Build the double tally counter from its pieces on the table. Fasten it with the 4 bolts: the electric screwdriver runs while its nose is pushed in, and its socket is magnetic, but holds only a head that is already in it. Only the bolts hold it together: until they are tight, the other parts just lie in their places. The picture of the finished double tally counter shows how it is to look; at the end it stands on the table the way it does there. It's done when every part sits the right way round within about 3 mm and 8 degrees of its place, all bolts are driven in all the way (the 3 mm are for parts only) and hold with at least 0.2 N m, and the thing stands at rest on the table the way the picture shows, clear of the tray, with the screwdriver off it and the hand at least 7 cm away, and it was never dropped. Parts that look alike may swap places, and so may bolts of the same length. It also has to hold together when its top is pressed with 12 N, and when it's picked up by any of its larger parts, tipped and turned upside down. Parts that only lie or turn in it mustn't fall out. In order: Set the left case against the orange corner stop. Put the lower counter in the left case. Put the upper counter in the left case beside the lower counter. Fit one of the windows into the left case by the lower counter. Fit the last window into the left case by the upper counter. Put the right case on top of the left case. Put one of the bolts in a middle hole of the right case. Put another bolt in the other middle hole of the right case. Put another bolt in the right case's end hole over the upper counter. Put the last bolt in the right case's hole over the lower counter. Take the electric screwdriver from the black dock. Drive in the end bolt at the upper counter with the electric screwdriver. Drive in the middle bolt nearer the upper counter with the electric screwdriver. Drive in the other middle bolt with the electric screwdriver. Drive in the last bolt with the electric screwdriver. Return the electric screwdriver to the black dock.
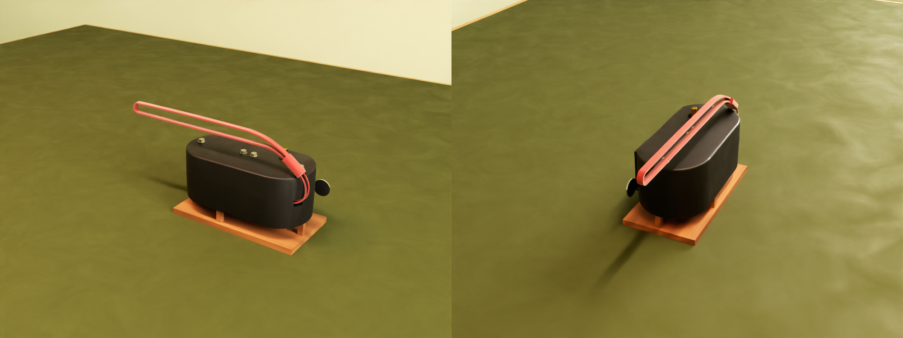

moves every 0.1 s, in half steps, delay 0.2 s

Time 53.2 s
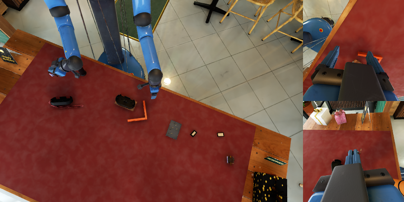C572 R368734369419558510511499599004e388691438 L521763352500600500516500401086e501685427

R500500500499500502500
hold
R500500500500500500500
hold
B501502500
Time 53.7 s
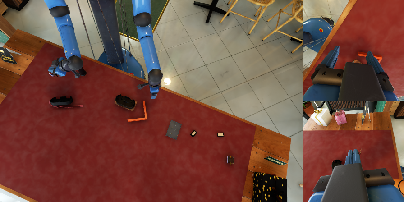C572 R368734369419558510511500599004e388691438 L521763352500600500516500401086e501685427

R500498500 B504509500
B508518500
B511527500
B515535500
B518542500
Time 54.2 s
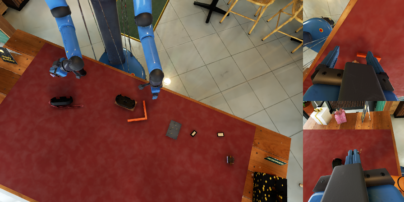C572 R371734368419558509511500599004e392691436 L524762351500600500516500401086e505685426

B521548500
B523553500
B524557500
B525560500
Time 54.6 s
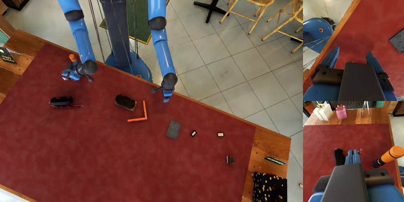C572 R392734363419558510511500599004e411691432 L544763346500600500516500401086e524685421

B526561501
B527561501
B526560500
B525558500
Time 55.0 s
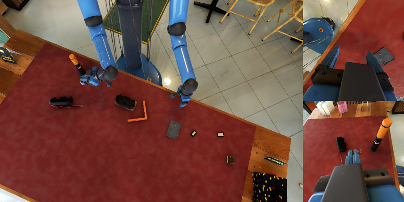C572 R419734356419558509511500599004e439691424 L572763339500600500516500401086e552685414

B524555500
B521549500
B518543500
B516536500
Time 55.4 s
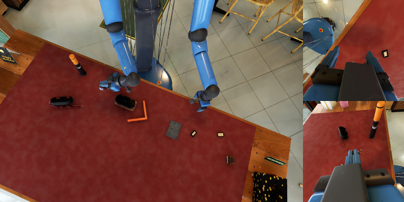C572 R447734348419558509511499599004e466691417 L600763332499600500516500401086e579685407

B513529500
B508520500
B505512500
hold
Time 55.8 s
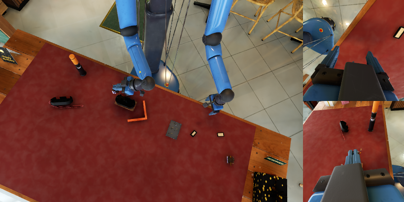C572 R465734344419557509511500599004e484691413 L617763327499600500516500401086e597685402

hold
hold
hold
hold
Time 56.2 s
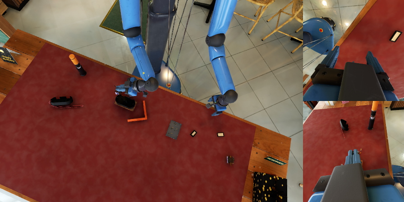C572 R468734343419558509511499599004e487691412 L620763326499600500516500401086e600685402

hold
hold
hold
R497500501
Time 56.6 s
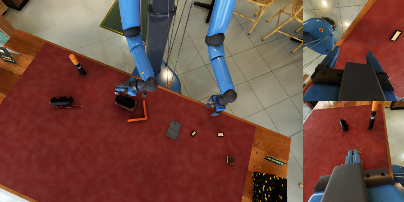C572 R467734343419558509511500599004e487691412 L620763326500600500516500401086e600685402

hold
hold
hold
R502506501
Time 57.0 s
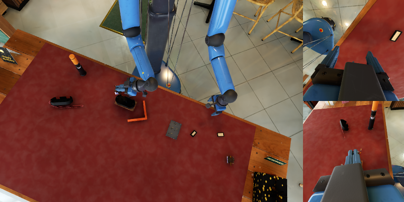C572 R467734343419558509511500599004e487691412 L620763326500600500516500401086e600685402

R502518501
R502538501
R501556503
R501566503
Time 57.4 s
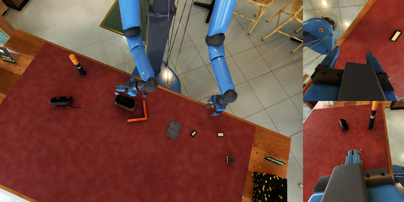C572 R467736343419558509511500599004e487691412 L620763326500600500516500401086e600685402

R504570502
R504562502
R501550503
R501532503
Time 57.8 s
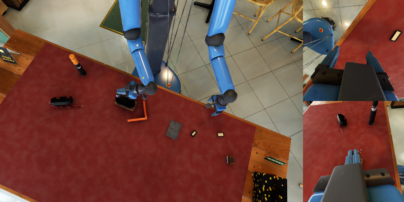C572 R468750344418557510511499599004e488690408 L620763326500600500516500401086e600685402

R499518502
R500508500
hold
hold
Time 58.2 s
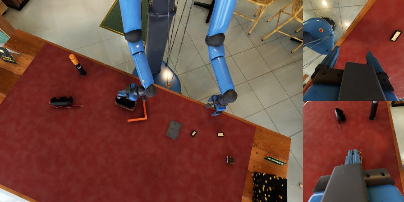C572 R468758344419557509511500599004e489690406 L620763326500600500516500401086e600685402

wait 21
R500500500
hold
R500502500
R500504500497500501500
R501506498
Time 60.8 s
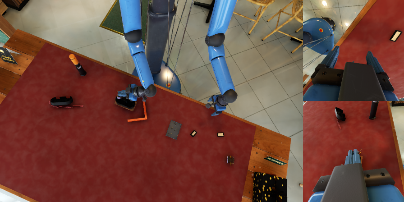C572 R468758344419558509511500599004e489690406 L620763326500600500516500401086e600685402

R500506500
R500508500
R500510500
R500510500
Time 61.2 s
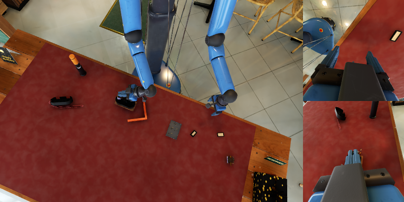C572 R468760344419557509511501599004e489690405 L620763326500600500516500401086e600685402

R500508500
R500504500
R500504500
hold
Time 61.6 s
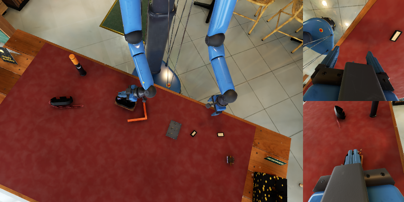C572 R468762344419557509511501599004e490690404 L620763326500600500516500401086e600685402

R501502503
R502504501
R500504500
R498502499
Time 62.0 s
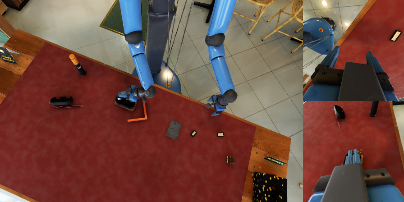C572 R468763344419557509511501599004e490690404 L620763326500600500516500401086e600685402

R498502499
R500502500
hold
hold
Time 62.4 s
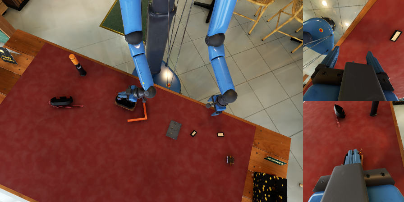C572 R468763344419557509511501599004e490690403 L620763326500600500516500401086e600685402

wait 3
R500504500
R500510500
R500514500
R500516500
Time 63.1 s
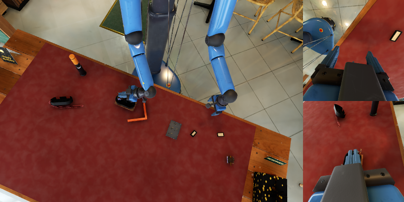C572 R468764344419558509511501599004e490690403 L620763326500600500516500401086e600685402

R500512500500498500500
hold
R500500500500496500500
R500500500500494500500
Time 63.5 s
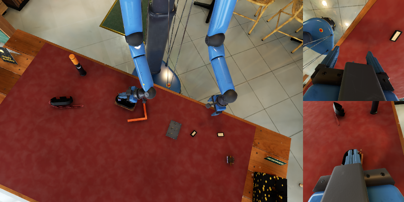C572 R468767344418557508511501599004e491689401 L620763326500600500516500401086e600685402

hold
R499500502500506500500
R501498503500510500500
R502498501500510500500
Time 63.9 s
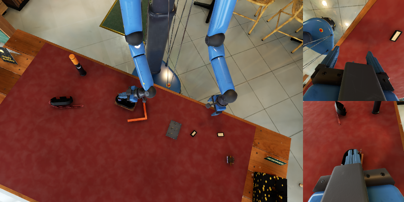C572 R468767344418557506508501600004e491690402 L620763326500600500516500401086e600685402

R500500500
R500500500500496500500
R500500500500490500500
R500500500500488500500
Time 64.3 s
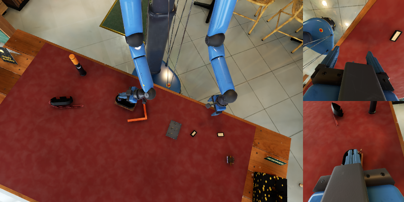C572 R468767344419557511514500599004e492689399 L620763326500600500516500401086e600685402

hold
R500500500500504500500
R500500500500510500500
R500500500500512500500
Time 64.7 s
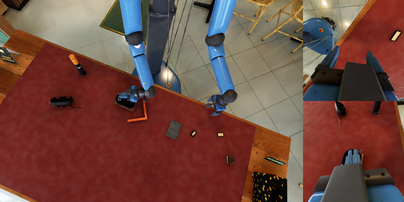C572 R468768344418557505507501600004e491690402 L620763326500600500516500401086e600685402

hold
R500500500500498500500
R500500500498492499500
R500498500498490499500
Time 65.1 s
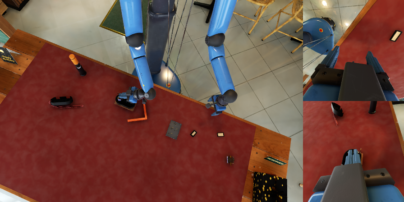C572 R468768344419557511514500599004e492689399 L620763326500600500516500401086e600685402

R500498500500492500500
R500500500500500500500
R500500500500506500500
R500500500500510500500
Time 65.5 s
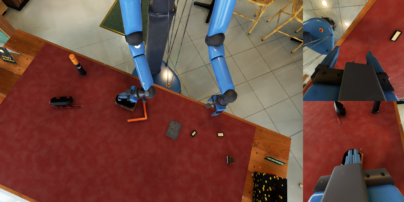C572 R468768344419558506508501600004e491690402 L620763326500600500516500401086e600685402

R499500502500508500500
R499500502500502500500
R500502500500498500500
R500502500500496500500
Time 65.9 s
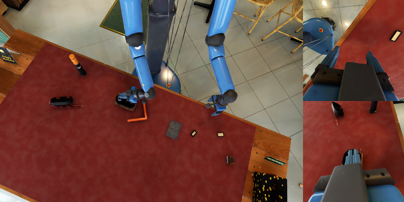C572 R468768344419558510513501599004e491689400 L620763326500600500516500401086e600685402

R500502500500496500500
hold
hold
hold
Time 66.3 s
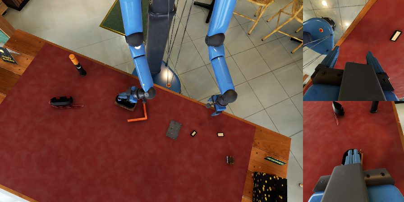C572 R468768344419558509511501599004e491689400 L620763326500600500516500401086e600685402

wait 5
R499502502
hold
R499500502500500500514
R499500502500500500507
hold
hold
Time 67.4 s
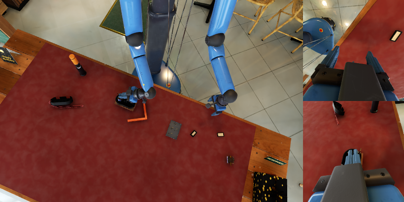C572 R468768344419558508511501599004e491689400 L620763326500600500516500401086e600685402

hold
hold
hold
hold
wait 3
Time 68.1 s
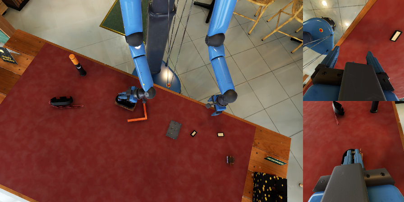C572 R468769344419558508511501599011e491689401 L620763326500600500516500401086e600685402

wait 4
R503498499
R507496499500500500506
R514490499
R522484498500500500522
R529478497
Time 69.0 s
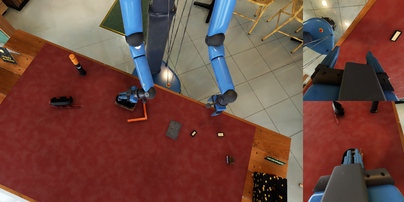C572 R468768344419558508511501599011e491689400 L620763326500600500516500401086e600685402

R532476495500500500524
R525480495
R517486498
hold
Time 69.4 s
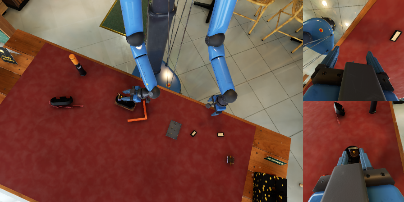C572 R474764343419558508511501599040e492689400 L620763326500600500516500401086e600685402

R503498499
hold
hold
hold
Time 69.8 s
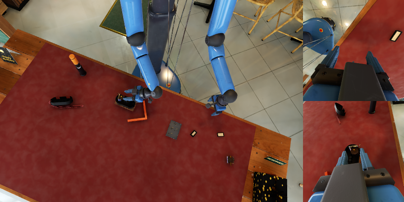C572 R477762343419558508511501599040e493689400 L620763326500600500516500401086e600685402

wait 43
L504500502500502500500
L510500507499506497500
L520500513500512496505
L537500520499520493500
L549502528498526492503
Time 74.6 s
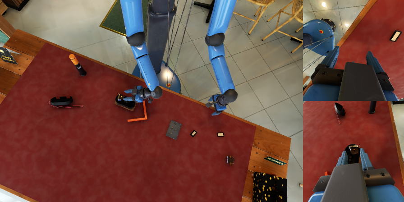C572 R477762343419558508511501599040e493689400 L621763327501600500512500401086e600686402

L553504533496530491500
L556502532497532489500
L554502531499532488500
L555502529499530488504
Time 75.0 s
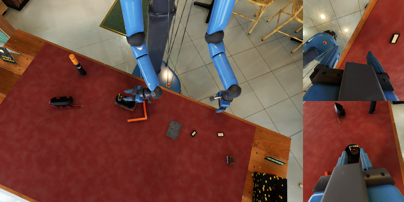C572 R477762343419558508511501599040e493689400 L632764333507600497492497400089e601687408

L557502530497530489500
L557502530497532489500
L556502532498532487500
L555500529497530489500
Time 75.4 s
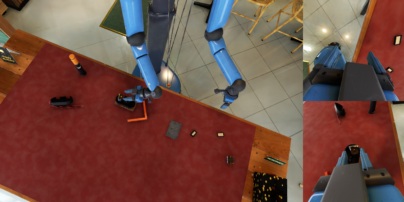C572 R477762343419558508511501599040e493689400 L645764340513599492468497405093e601689413

L551502527498528490500
L545500522498524490500
L532500517499518493500
L518500509500510496500
